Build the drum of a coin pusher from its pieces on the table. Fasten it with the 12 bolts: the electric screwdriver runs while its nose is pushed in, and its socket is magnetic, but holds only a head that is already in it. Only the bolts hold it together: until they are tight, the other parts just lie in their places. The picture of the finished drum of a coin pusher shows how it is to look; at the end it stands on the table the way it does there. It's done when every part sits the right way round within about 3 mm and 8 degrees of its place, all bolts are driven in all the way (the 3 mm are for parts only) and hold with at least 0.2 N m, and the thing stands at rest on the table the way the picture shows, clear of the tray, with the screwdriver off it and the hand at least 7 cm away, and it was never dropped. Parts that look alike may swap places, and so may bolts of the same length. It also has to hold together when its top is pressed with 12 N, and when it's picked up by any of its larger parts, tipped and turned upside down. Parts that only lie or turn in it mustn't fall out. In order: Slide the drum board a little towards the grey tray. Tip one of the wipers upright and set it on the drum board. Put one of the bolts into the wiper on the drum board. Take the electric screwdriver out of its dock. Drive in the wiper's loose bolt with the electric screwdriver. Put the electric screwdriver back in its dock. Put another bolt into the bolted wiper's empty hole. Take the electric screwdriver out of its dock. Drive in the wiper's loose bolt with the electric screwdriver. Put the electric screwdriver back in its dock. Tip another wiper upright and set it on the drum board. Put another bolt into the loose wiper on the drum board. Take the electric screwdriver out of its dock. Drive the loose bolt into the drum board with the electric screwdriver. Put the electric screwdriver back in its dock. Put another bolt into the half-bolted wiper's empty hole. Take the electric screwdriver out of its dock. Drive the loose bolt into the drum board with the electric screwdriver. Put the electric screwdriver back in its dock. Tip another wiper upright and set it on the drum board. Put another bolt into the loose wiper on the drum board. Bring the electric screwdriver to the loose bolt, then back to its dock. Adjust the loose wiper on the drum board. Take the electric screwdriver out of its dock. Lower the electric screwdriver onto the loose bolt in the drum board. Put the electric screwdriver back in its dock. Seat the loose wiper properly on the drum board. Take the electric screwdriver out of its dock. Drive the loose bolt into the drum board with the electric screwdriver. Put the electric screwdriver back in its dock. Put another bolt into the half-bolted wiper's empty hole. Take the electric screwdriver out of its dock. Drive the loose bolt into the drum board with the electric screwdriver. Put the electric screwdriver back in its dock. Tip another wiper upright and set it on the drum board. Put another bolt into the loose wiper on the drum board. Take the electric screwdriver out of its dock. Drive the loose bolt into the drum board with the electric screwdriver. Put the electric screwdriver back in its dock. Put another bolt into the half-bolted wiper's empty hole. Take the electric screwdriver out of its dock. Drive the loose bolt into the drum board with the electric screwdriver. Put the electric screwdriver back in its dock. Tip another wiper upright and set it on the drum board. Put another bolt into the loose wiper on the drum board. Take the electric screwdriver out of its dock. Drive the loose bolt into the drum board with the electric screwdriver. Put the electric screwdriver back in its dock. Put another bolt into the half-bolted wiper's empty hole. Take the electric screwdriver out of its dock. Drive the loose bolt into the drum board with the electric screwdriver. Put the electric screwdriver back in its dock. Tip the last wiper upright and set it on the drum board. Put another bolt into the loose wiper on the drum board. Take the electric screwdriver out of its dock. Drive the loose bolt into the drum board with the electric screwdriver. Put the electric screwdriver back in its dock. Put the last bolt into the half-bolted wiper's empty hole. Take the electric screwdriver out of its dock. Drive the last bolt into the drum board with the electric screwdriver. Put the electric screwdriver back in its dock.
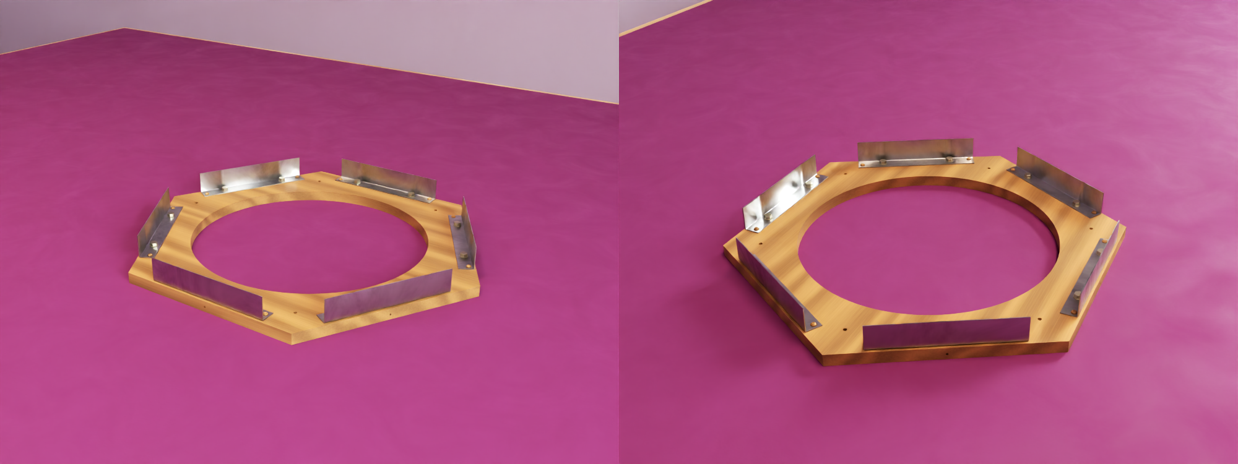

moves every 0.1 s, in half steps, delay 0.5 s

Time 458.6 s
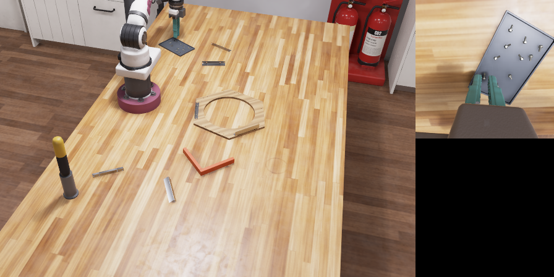C542 R468771733498600501462500408010

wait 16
R497506501503502499500
R491520505509504495500
R485532508515506492500
R481532508517508492500
R484522506513506495500
R493510501507504499500
hold
hold
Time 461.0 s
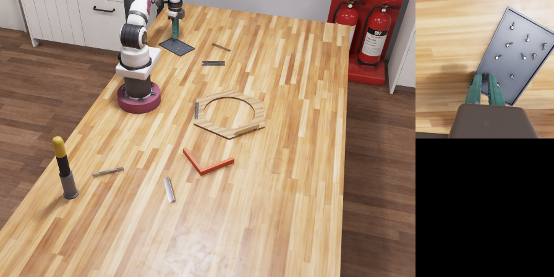C542 R467773734500600504460504408010

R500500500
hold
hold
hold
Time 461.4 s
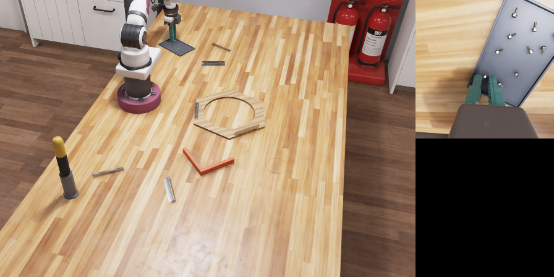C542 R465777735503599512457512411010

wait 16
R500500500500500500490
hold
hold
hold
hold
hold
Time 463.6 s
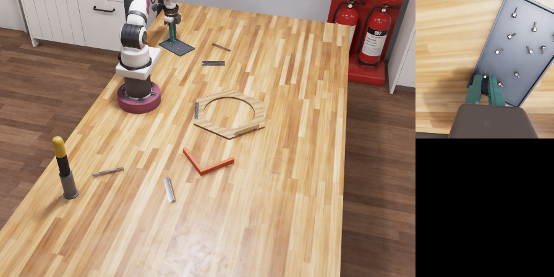C542 R465777735503599512457512411010

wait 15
R501494498
R503478495
R509464482498498499500
R524464454495492497500
R538470425488484492500
R547478405476474489500
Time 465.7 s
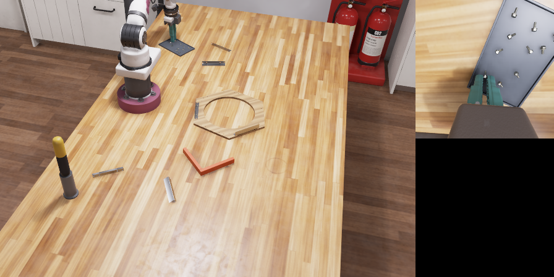C542 R465777735503599512457512411006

R552482399467466486500
R553486397460460486500
R553488397458458487500
R551490396456458490500
